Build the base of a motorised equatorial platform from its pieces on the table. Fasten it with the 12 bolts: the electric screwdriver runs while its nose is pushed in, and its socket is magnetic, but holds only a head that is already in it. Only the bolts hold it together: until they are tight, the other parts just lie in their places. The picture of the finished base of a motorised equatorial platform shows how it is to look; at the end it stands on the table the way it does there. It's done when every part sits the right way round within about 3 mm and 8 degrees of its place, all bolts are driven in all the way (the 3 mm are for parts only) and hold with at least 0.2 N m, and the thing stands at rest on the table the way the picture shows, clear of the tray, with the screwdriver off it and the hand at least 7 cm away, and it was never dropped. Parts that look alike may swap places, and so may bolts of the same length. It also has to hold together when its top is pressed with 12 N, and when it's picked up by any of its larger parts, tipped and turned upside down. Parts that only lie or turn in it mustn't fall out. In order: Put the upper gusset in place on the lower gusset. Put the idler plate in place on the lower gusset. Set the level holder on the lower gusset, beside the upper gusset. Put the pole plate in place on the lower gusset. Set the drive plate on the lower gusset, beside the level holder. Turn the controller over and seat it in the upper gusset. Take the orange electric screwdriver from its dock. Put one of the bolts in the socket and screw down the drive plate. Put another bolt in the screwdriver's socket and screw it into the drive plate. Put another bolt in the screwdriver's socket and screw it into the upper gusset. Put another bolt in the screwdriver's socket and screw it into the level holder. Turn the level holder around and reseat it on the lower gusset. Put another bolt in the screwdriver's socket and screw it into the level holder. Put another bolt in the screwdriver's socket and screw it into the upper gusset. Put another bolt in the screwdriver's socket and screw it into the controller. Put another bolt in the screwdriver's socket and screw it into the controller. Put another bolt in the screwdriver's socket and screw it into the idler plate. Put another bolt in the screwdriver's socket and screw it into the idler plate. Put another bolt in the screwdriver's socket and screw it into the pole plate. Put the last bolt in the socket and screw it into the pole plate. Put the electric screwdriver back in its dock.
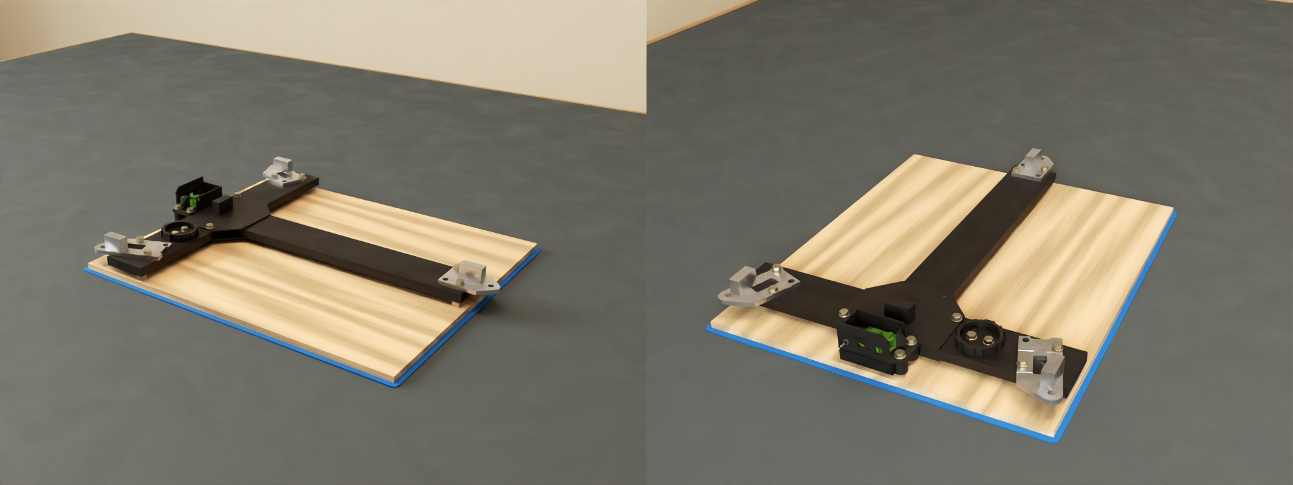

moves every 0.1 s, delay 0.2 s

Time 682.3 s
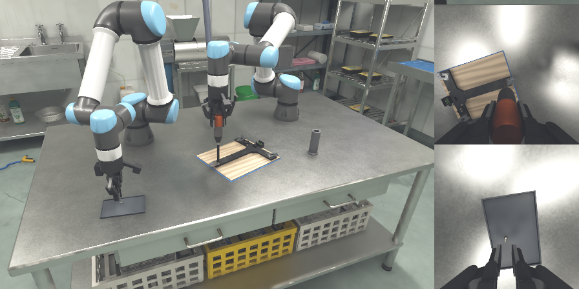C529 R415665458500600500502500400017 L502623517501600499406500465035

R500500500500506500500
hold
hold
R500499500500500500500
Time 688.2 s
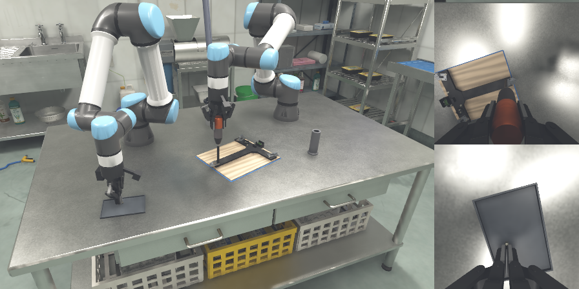C529 R414671458500600500494500400002 L502625517501600499406500465035

hold
hold
hold
L500504500
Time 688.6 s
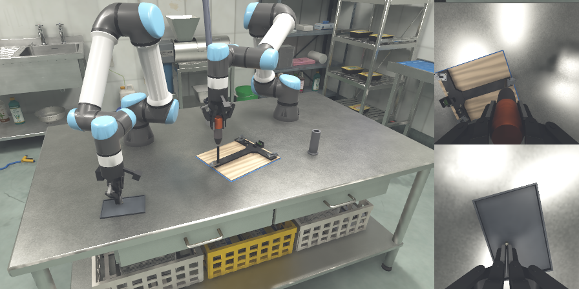C529 R414671458500600500494500400002 L502625517501600499406501465035

hold
hold
hold
L500504500
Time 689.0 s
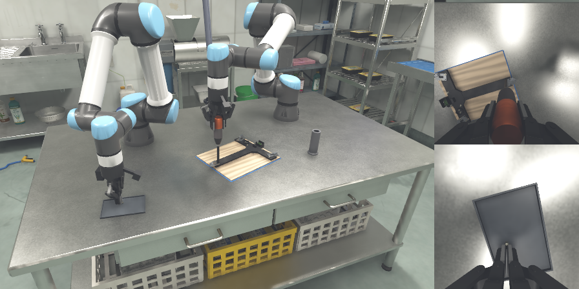C529 R414671458500600500494500400002 L501625517501600499406501465035

hold
hold
hold
hold
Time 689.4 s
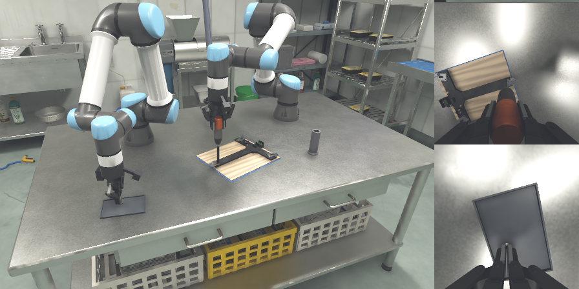C529 R414671458500600500494500400002 L501626517501600499406501465035

hold
hold
hold
hold
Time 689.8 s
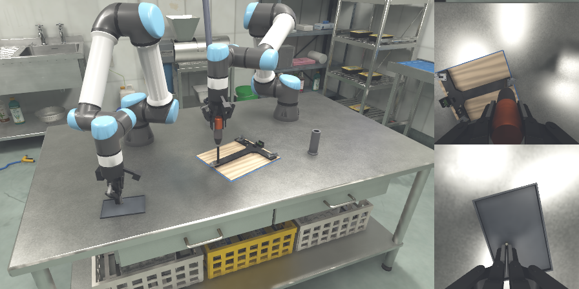C529 R414671458500600500494500400002 L501626517501600499406501465035

hold
hold
hold
hold
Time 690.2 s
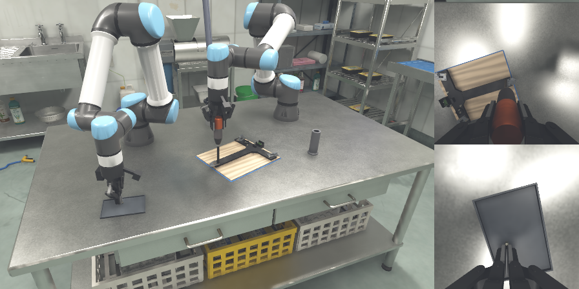C529 R414671458500600500494500400002 L502626517501600499406501465035

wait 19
R500498500
R499491500
R502485502500499499500
R512482510502497494500
R522484520505494489500
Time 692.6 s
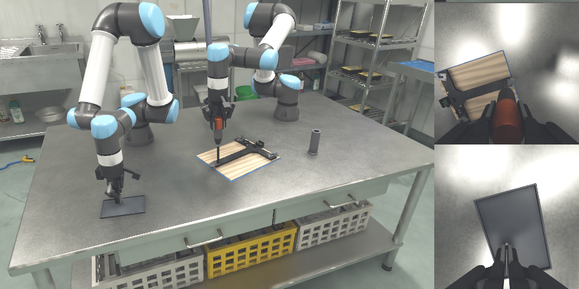C529 R414669458500600500494500400002 L501626517501600499406501465035

R531490527507490484500
R536495531509488481500
R537495532510488480500
R536494531509489480500
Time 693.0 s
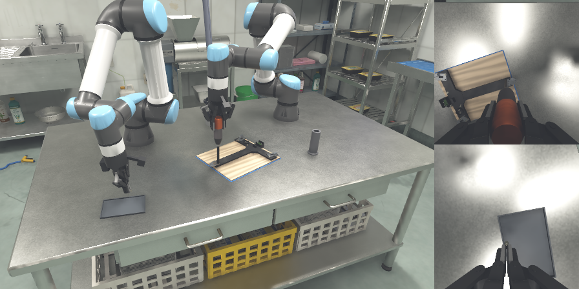C529 R421663464511599505501505400002 L502626517501600499406501465035

R536495532509489480500
R536494534510488480500
R537493534510488479500
R537493533509488479500 L500502500
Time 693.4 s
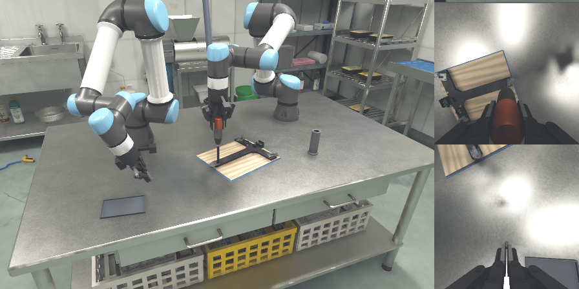C529 R439660480539589524524515404002 L501626517501600499406501465035

R537494531509488479500 L500498500
R537496530510488479500 L500491500
R536496531510488480500 L499481500
R536496533510488480500 L495469501500504500500
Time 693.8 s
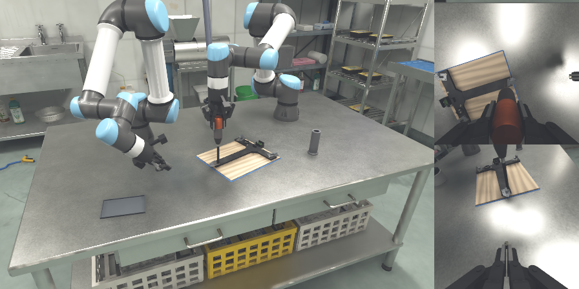C529 R453657493555573541544517412002 L501625517501600499406501465035

R534495533509489480500 L487469504500513500500
R531494531509489481500 L480472507500522500500
R528494527508490483500 L476474509500527500500
R524496523507492486500 L477477509500527500500
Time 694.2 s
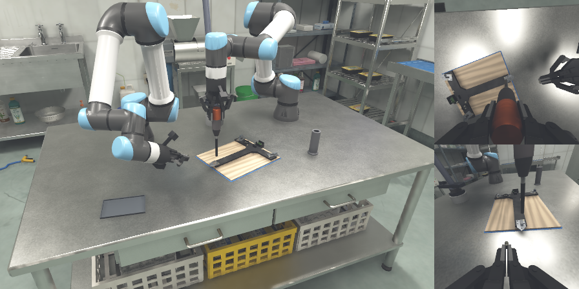C529 R471655509564545562565511425002 L499615518501600499404500474035

R520497519505494488500 L480481507500524500500
R515498514504496491500 L484485506500520501500
R507500507503498495500 L490493504500513500500
L494498503500507500500
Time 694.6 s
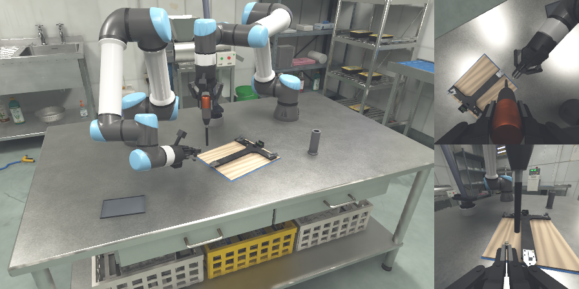C529 R481653519563525574576502435002 L489605522500600498401501513035

R500500500 L497500501500503500500
L499499500
hold
hold
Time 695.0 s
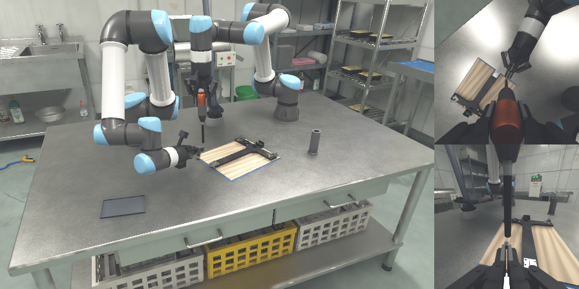C529 R483653521562521575577501436002 L486603523500600498404500526035

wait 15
L499500500
L498502500
L498503499
L499504499
L500504500
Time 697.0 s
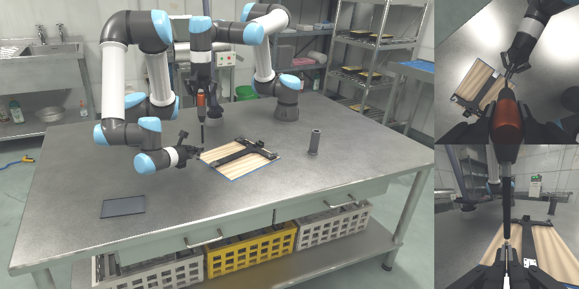C529 R483653521562521575577501436002 L485604523500600498404500526035

L500503500
L500501500
hold
hold
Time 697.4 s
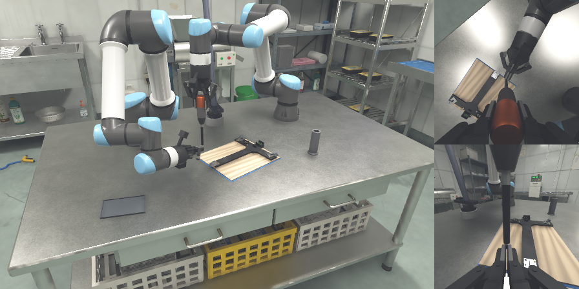C529 R483653521562521575577501436002 L485606523500600498404500526035

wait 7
L500500500500498500500
L500500500500483500500
L500500500500465500500
L500500500500456500500
L500500499500455500500
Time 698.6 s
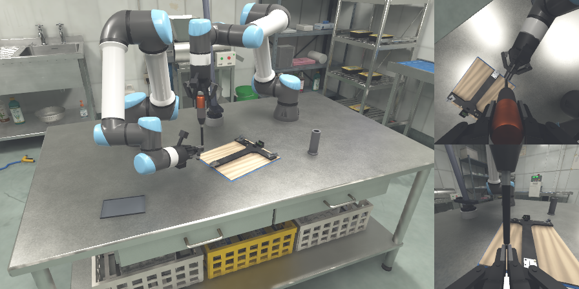C529 R483653521562521575577501436002 L485606523500600498401500516035

L500500499500469500500
L500500500499488500500
L499500500499505500500
L499500500500517500500
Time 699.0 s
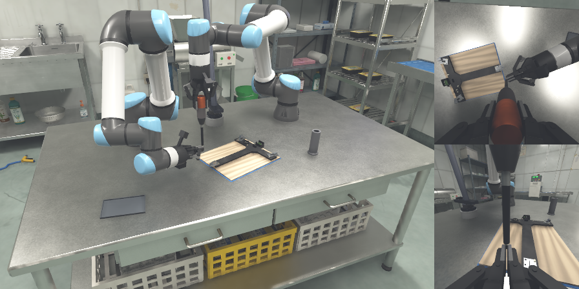C529 R483653521562521575577501436002 L485606523502600499410501457035

L500500500500510500500
L500500500499494500500
hold
L500501499500500500500
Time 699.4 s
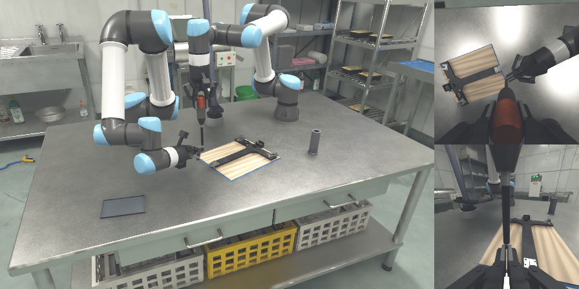C529 R483653521562521575577501436002 L485606523501600498405501468035

L500501500500503501500
L500500500
L500500500499501500500
hold
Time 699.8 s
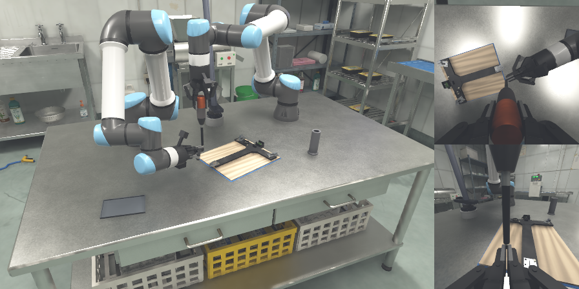C529 R483653521562521575577501436002 L485606523501600499407501464035

hold
hold
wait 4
L500500500500498500500
L500500500500482500500
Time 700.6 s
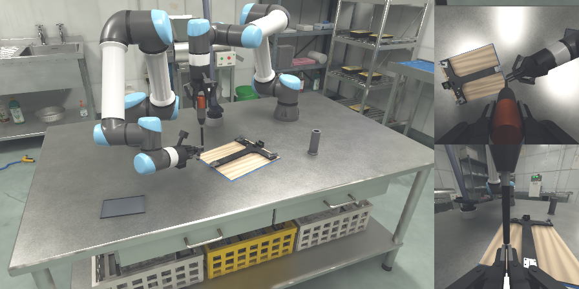C529 R483653521562521575577501436002 L485606523501600498406501465035

L500500500500464500500
L500500500499457500500
L500500500500456500500
L500500500500469500500
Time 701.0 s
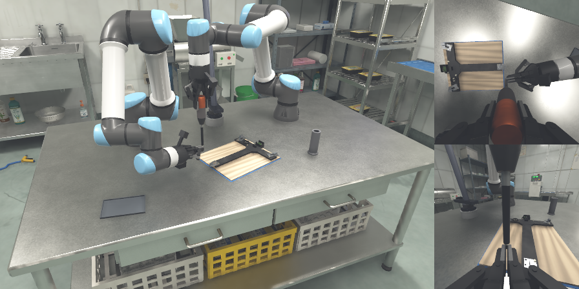C529 R483653521562521575577501436002 L485606523502600499425501434035

L500500500500488500500
L500498500499505500500
L500499500500517500500
L500499500500510500500
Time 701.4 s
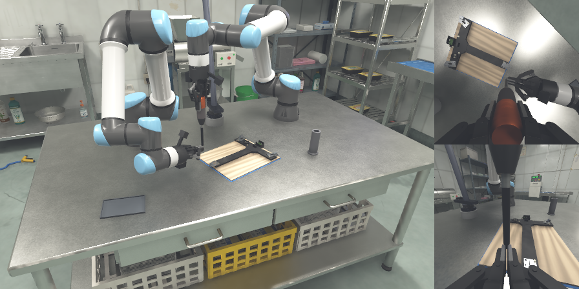C529 R483653521562521575577501436002 L485606523503600499452501412035

L500499500500495500500
L500499500500492500500
L500499500500500500500
hold
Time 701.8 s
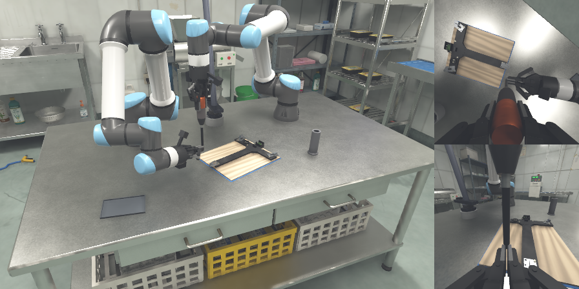C529 R483653521562521575577501436002 L485606523503600499447501415035

L500499500500502500500
hold
hold
hold
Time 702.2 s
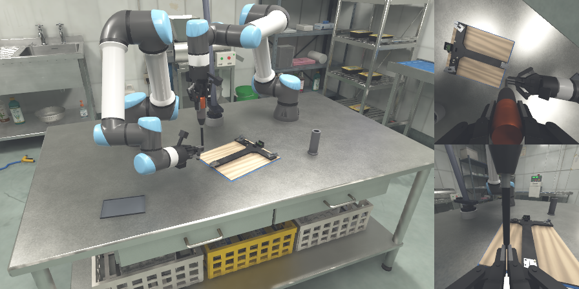C529 R483653521562521575577501436002 L485606523503600499445501416035

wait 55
R500500500500500500509
hold
L499500500
hold
L500499500
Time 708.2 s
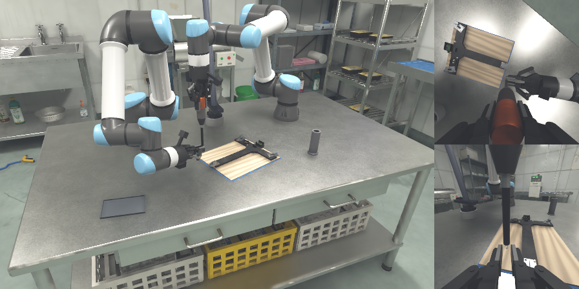C529 R483653521562521575577501436015 L485606523503600499445501417035

hold
hold
R497499496 L501494500500501500500
R492497491500500500512 L502489500500503500500
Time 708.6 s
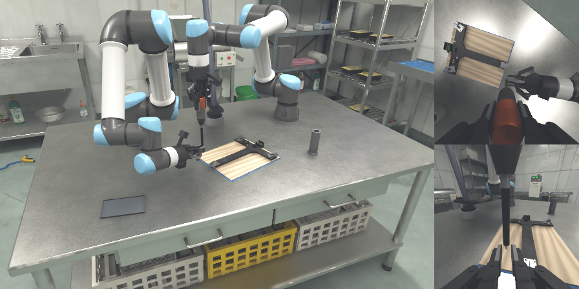C529 R483653521562521575577501436015 L485607523503600499445501417035

R486494483 L506490499500510500500
R481490476500500500537 L511496497500517500500
R478486472 L515499495500522501500
R477483470500499500525 L517499494500526501500
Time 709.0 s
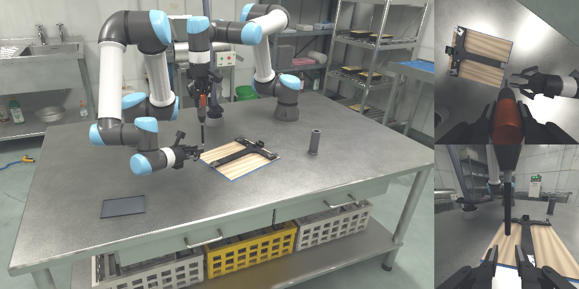C529 R480651517562521575577501436026 L486604523503600499439501421035

R478483471 L517499495500526500500
R480484473501500500508 L516501496500524500500
R484488480 L509508497500517500500
R489492487 L503515498500509499500
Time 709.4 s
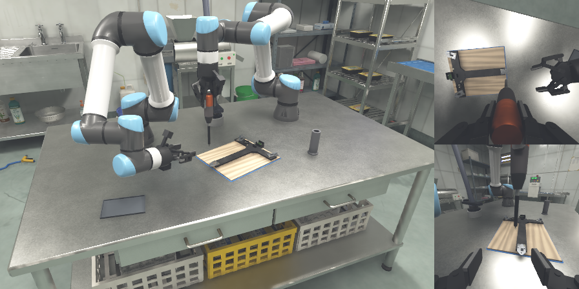C529 R470644504562522575577501436077 L493604520501600499414500449035

R494495493500499499500 L501519499500504499500
R498498498 L500519499
L500519500
L501519501
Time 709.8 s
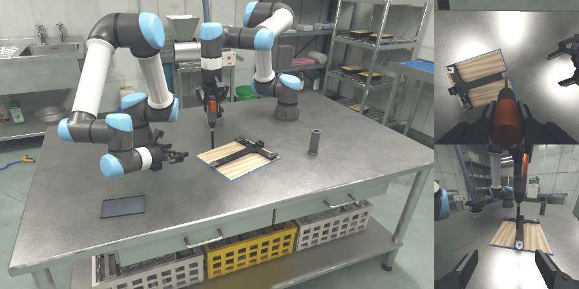C529 R464640498562521575577501436085 L496610519501600499406501465035

L501516500
L500513500
L500507501
hold
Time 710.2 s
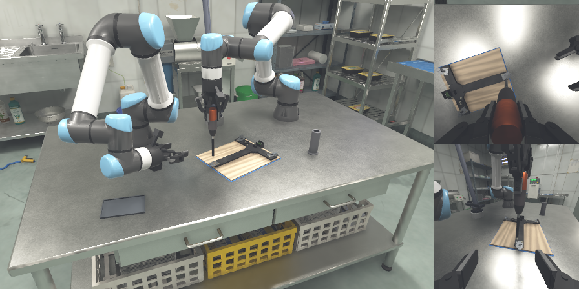C529 R464640498562521576577500436085 L496618519501600499406501465035

hold
L500499500
hold
hold
